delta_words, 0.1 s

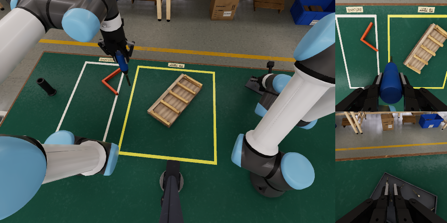R 505 799 622, 13 75 65, 98 0 -19, 8. L -187 535 528, 0 100 1, 99 0 -10, 35. Camera 845, 0 88 47, 100 0 0

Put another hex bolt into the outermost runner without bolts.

R left 2 down 11 near 8 tipaway 0 open 1 L up 1 tipaway 0 close 15
